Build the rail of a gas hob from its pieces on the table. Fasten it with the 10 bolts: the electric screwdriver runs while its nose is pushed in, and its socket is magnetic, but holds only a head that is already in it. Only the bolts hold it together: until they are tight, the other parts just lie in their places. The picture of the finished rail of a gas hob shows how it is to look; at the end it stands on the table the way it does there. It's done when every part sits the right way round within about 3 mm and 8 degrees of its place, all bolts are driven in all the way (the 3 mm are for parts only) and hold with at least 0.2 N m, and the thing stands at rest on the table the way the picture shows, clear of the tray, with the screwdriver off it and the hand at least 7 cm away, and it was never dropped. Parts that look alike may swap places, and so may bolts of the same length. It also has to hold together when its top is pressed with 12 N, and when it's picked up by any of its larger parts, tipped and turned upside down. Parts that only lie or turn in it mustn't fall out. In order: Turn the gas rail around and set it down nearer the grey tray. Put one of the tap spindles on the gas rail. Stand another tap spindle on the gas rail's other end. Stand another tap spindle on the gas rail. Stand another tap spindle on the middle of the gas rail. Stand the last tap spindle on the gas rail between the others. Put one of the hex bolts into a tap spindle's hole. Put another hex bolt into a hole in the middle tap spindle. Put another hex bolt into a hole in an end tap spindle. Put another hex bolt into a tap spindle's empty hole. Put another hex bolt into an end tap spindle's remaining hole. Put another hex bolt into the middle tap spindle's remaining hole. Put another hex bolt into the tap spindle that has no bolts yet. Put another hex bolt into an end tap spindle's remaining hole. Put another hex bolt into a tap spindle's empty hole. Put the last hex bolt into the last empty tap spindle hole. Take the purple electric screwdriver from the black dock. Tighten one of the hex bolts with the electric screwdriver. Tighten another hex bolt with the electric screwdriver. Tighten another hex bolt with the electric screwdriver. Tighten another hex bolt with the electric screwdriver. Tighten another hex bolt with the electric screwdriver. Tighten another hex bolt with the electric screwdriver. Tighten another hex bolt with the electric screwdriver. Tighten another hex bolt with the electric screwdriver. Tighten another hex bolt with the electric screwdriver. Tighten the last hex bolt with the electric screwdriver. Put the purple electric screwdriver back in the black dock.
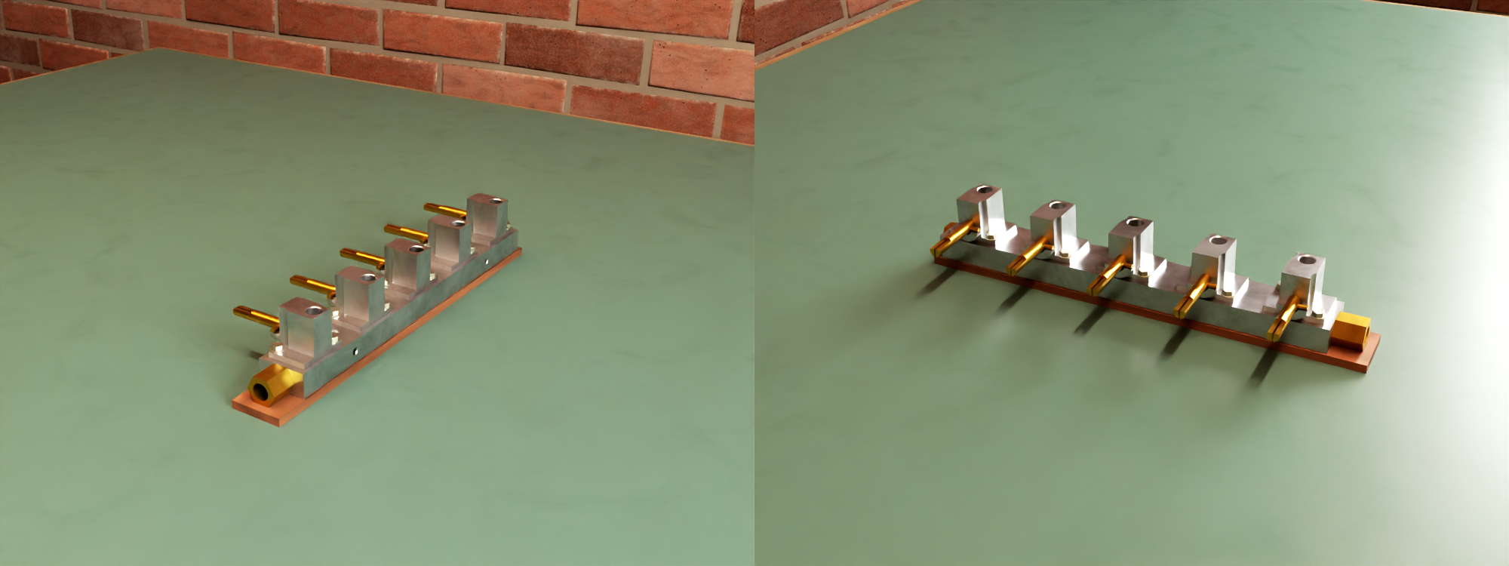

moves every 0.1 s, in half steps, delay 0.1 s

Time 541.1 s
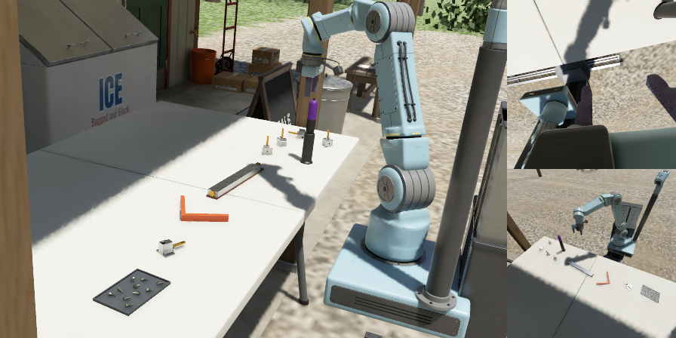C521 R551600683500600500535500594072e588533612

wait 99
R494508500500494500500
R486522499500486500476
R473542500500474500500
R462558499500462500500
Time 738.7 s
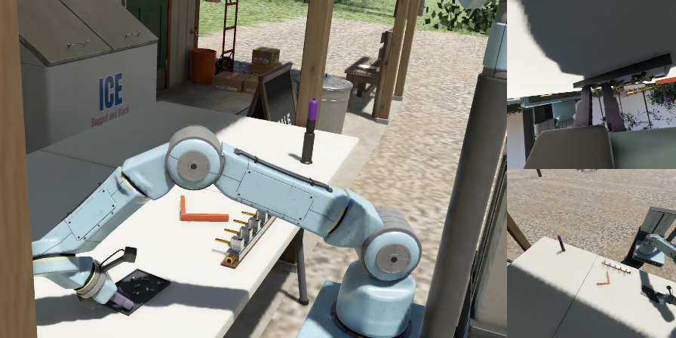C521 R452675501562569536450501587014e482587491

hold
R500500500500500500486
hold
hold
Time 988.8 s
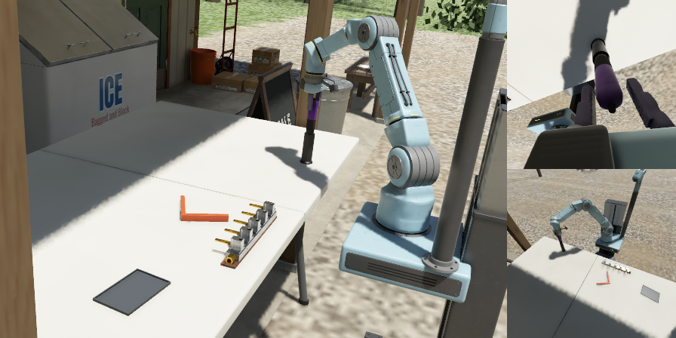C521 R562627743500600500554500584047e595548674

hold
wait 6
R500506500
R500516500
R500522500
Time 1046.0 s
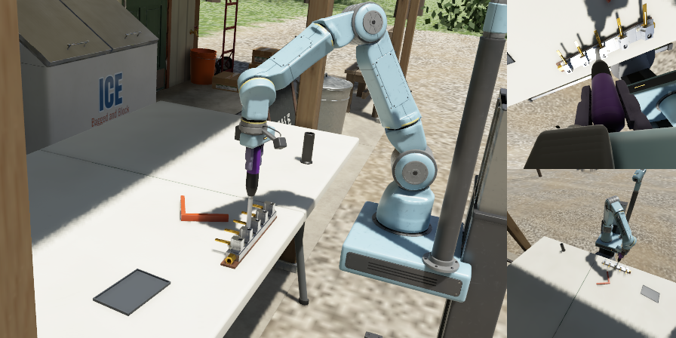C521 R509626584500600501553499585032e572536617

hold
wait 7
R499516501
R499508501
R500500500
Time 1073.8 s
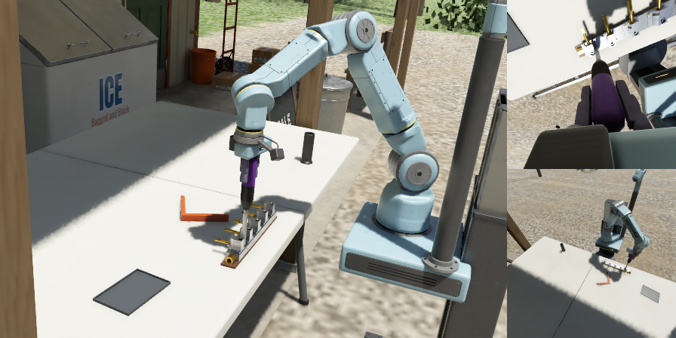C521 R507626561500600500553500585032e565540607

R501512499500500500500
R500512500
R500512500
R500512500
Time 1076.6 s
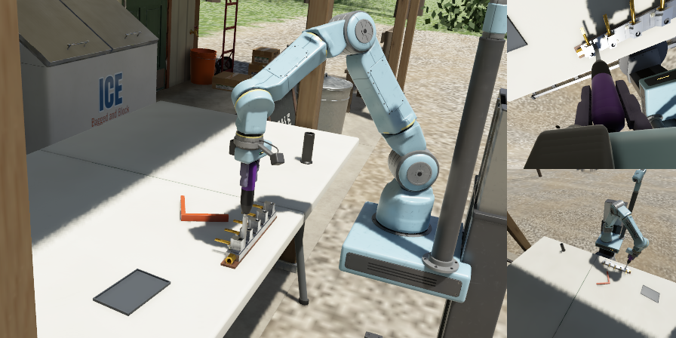C521 R507628561499600500553500585032e564541607

hold
hold
hold
hold
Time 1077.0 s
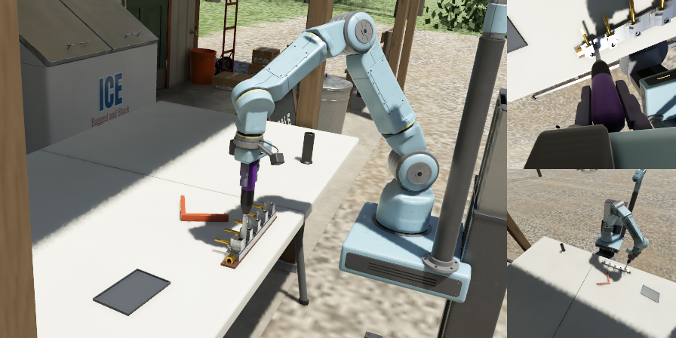C521 R507628561499600500553500585032e564541607

hold
hold
hold
R500500500
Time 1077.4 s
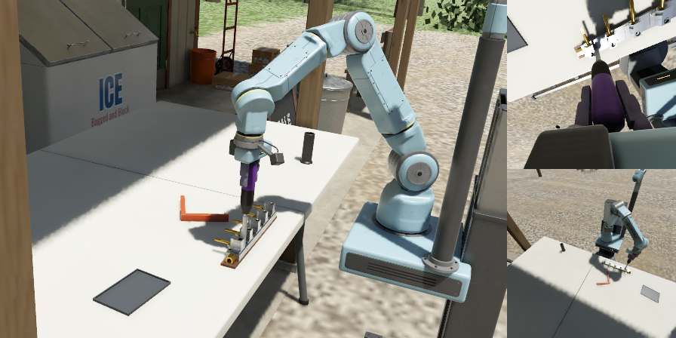C521 R507628561499600500553500585032e564541607

R501492499
R501488499
R501482501
R503472506
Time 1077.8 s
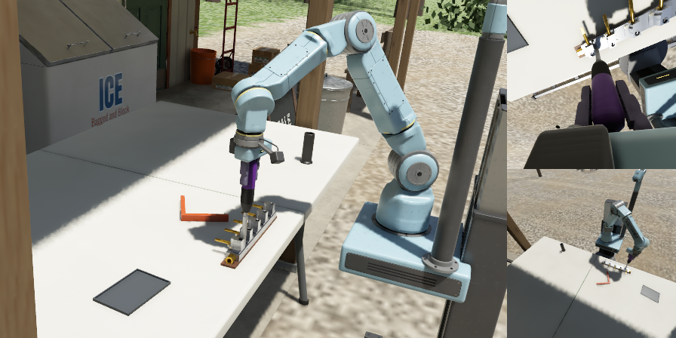C521 R507627561499600501553500585032e565541607

R502468509
R502460509
R494456500
R474462477
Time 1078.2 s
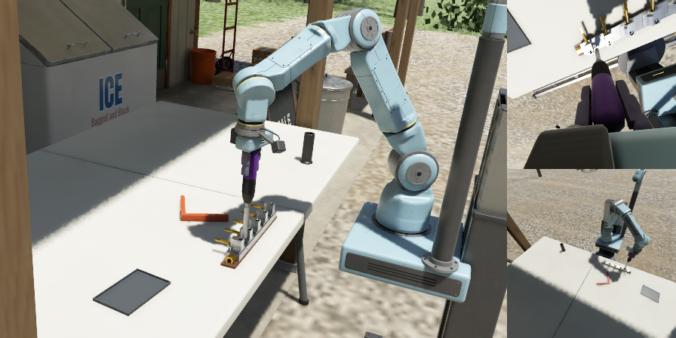C521 R507620563500600500553500585032e568538608

R457480461
R460504461
R472522472
R486530488
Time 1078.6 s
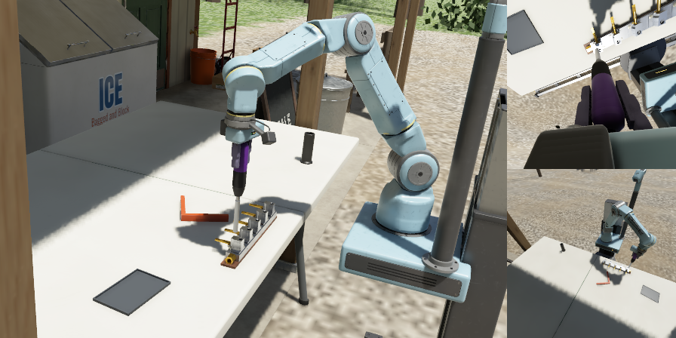C521 R500616556500600500553500585032e563542604

R497528500e486508505
R503520506
R503516506
R501512504
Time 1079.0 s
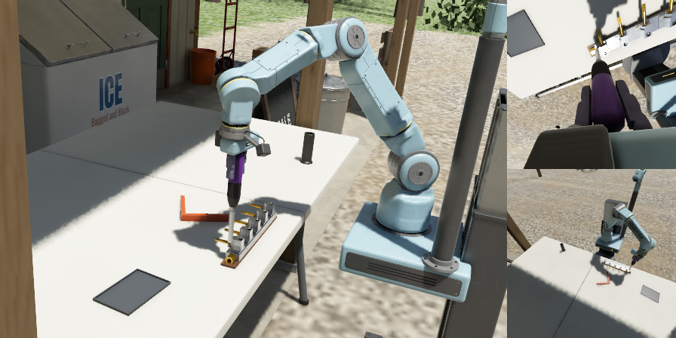C521 R498622555500600500553500585032e559545604

R501508504
hold
hold
hold
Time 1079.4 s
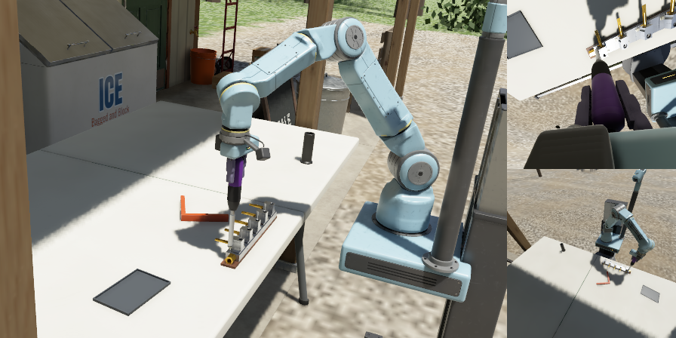C521 R499624556500600500553500585032e559545604

hold
hold
hold
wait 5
R501502501501500501500
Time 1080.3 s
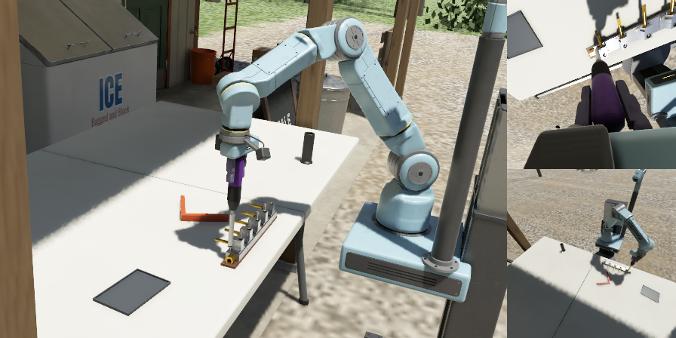C521 R499624556500600500553500585032e559545604

R501504501
R501504501
R500506503
R500506503
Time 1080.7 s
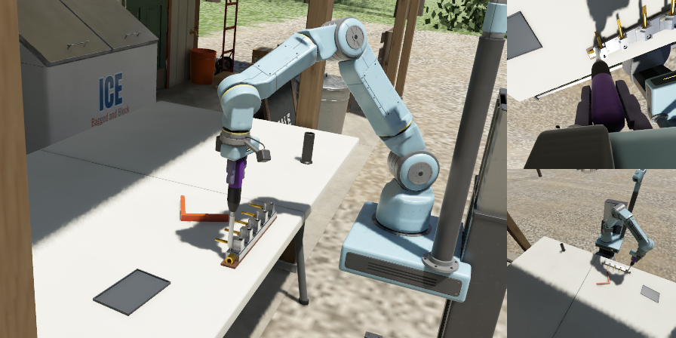C521 R499625556499600501553500585032e559545604

R500508500
R500508500
R500508500
hold
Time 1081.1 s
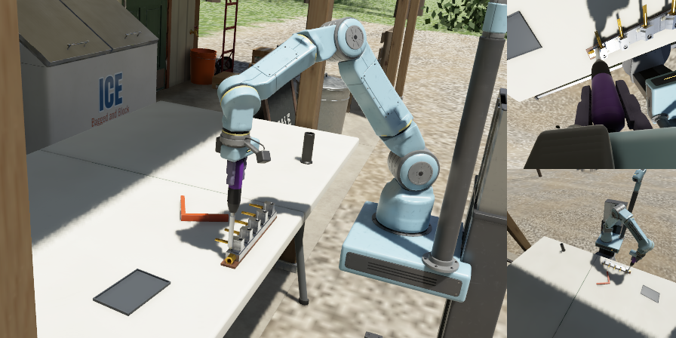C521 R499626556499600501553500585032e558545604

R499508501
R499510501
R499512501
R499512501
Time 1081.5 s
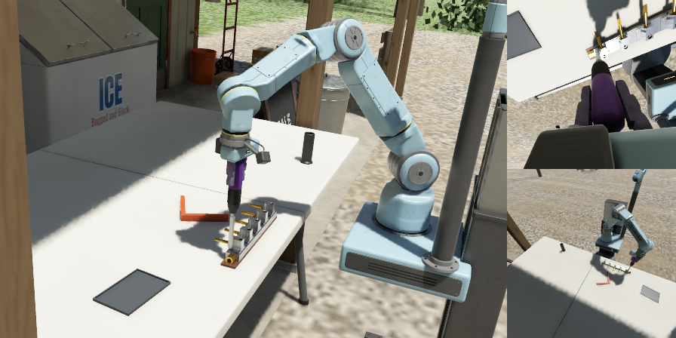C521 R499627556499600501553500585032e558545604

R499510501
R499510501
R500510500
R500510500
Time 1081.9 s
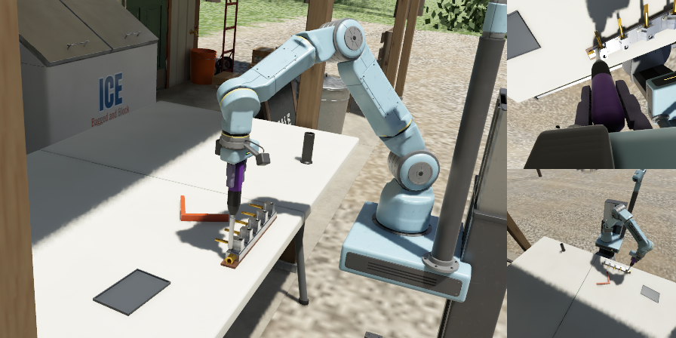C521 R499627556499600501553500584032e558546604

hold
hold
hold
R499508501
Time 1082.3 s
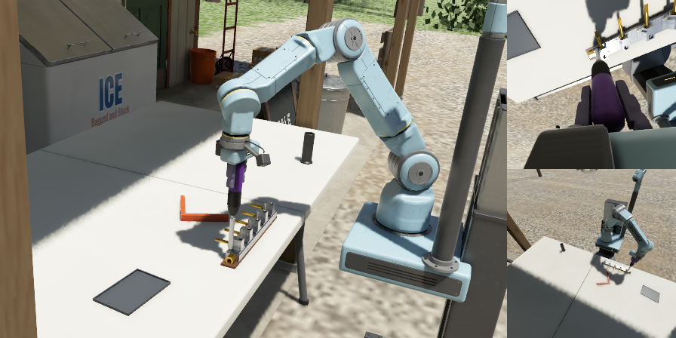C521 R499627556499600501553500585032e558546604

hold
hold
R499510501
hold
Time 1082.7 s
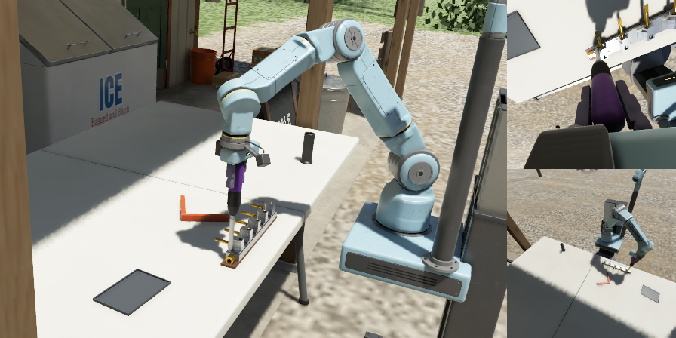C521 R499627556499600501553500585032e558546604

hold
R499510501
hold
hold
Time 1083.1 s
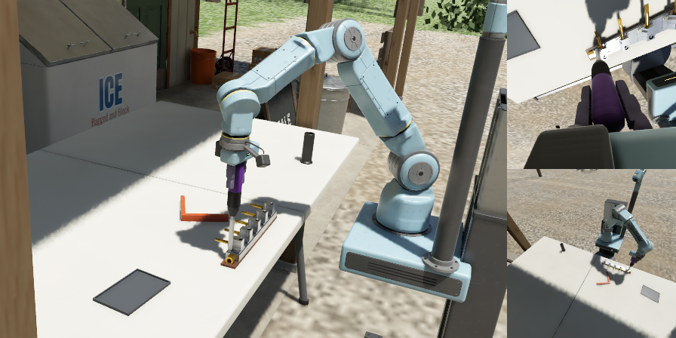C521 R499628556499600501553500585032e557546604

R500508503
R501510501
hold
hold
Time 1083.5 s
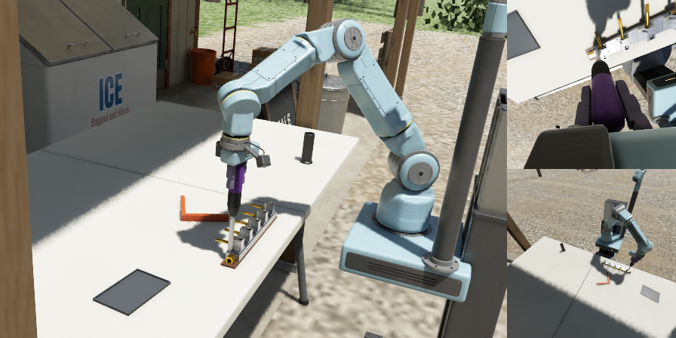C521 R499628556499600501553500585032e558546604

hold
R499510501
hold
hold
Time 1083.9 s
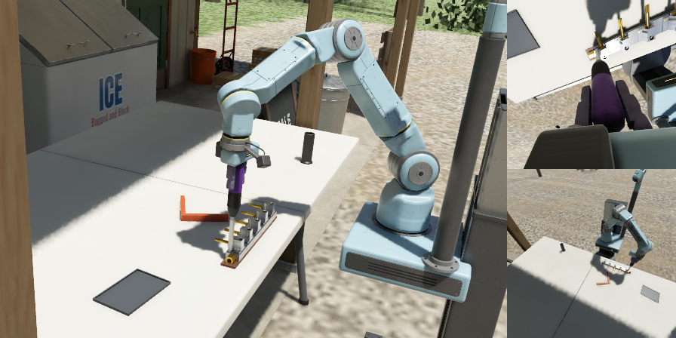C521 R499628556499600501553500585032e558546604

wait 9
R499508501
R499502501
R499494501
R500486500
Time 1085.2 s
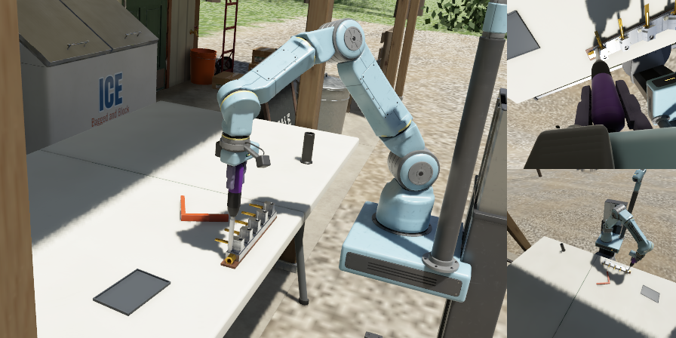C521 R499628556499600501553500585032e558546604

R500482500
R500468494
R499464490
R497458494
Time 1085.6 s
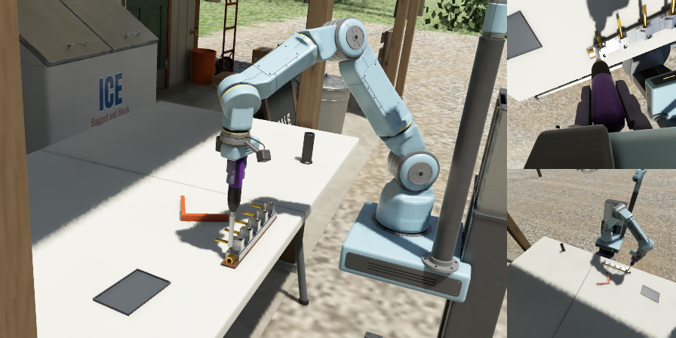C521 R499624556499600501553500585032e559545603

R503452506
R510456529
R517466549
R521468562
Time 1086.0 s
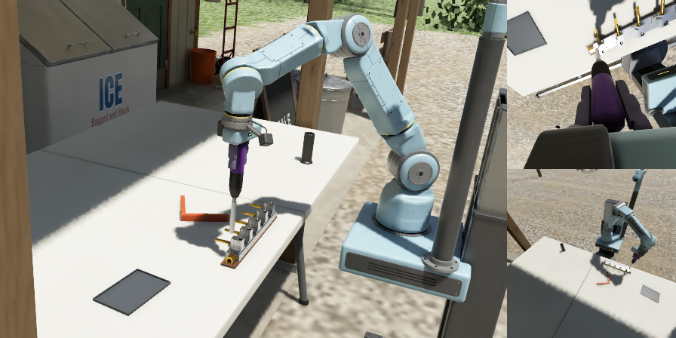C521 R500615557499600501553500585032e563542604

R522466563
R522464566
R522462569
R522460572
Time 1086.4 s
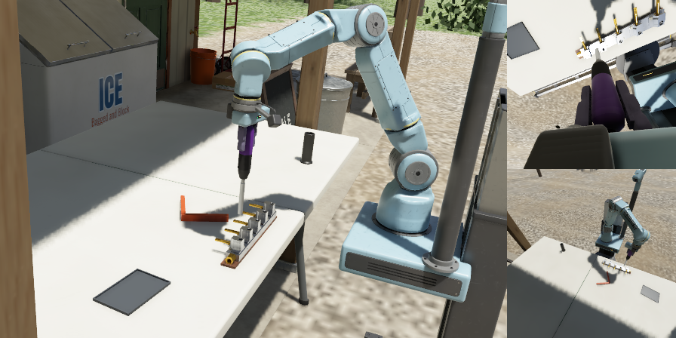C521 R504608571499600500553500585032e573536611

R524460575
R527464584500500497500
R529468589
R533476594
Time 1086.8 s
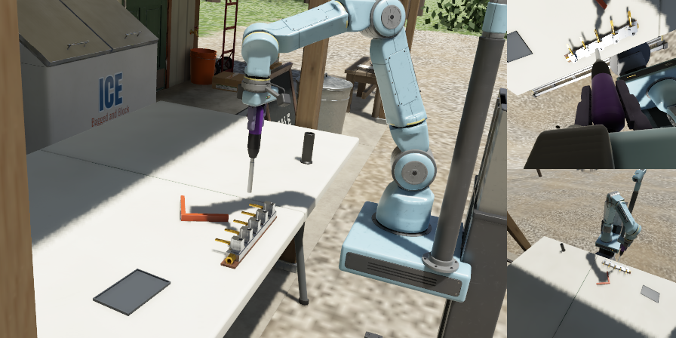C521 R509600588499600500553500585032e584530616

R536480594
R536486597
R534492601
R535498605
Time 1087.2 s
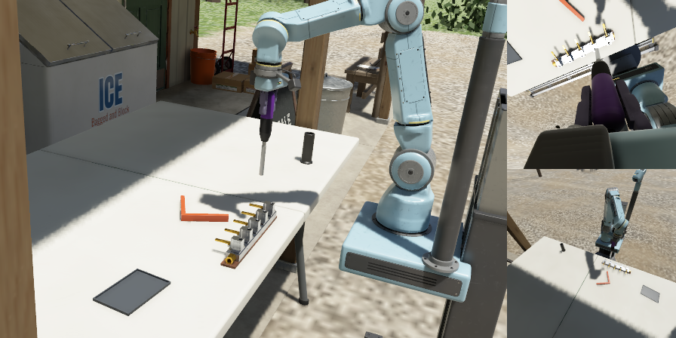C521 R517596611500600500553500585032e598526619

R534500607
R535500608
R535498605
R537496607
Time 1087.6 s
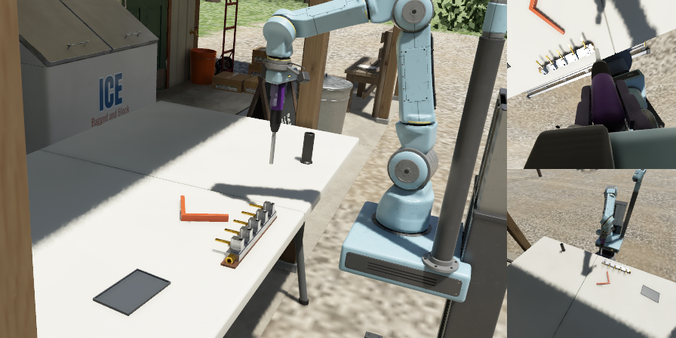C521 R524596631500600500553500585032e603525620

R535496605
R534498604
R533500602
R534500601
